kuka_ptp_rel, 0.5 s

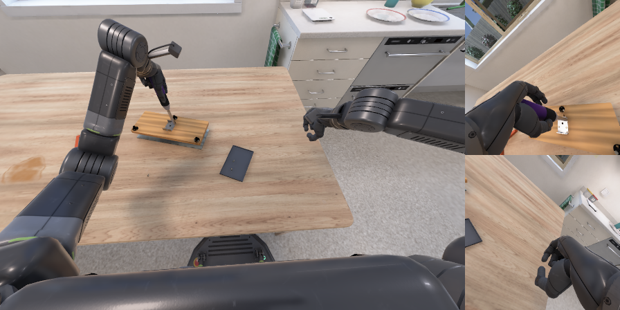R joints 110 73 -112 128 55 -62 65, 441 -286 143, 0 0 -100, 100 0 0, 2, tips 18 34 107, 18 60 108, 7 43 74, -10 40 66, -21 39 60. L joints 62 21 -28 91 22 -104 34, 604 214 203, -3 1 -100, -98 -20 2, 34, tips 15 -22 124, 24 -71 126, 6 -71 125, -10 -40 67, -21 -39 59. Torso joints 246. Base. Head -3 53. Camera 105 -6 561, 53 -3 -84, -6 -100 0

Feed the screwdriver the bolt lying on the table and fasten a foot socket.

R: GRIP(2.7)
L: PTP_REL {A1 2.33, A2 -0.51, A3 -0.81, A4 -2.40, A5 0.74, A6 -3.35, A7 -1.32}
L: GRIP(30.7)
L: SET_thumb({thumb_x -1.0, thumb_y -1.1, thumb_z 0.3})
L: SET_ring({ring_x -0.6, ring_y -0.3, ring_z -0.9})
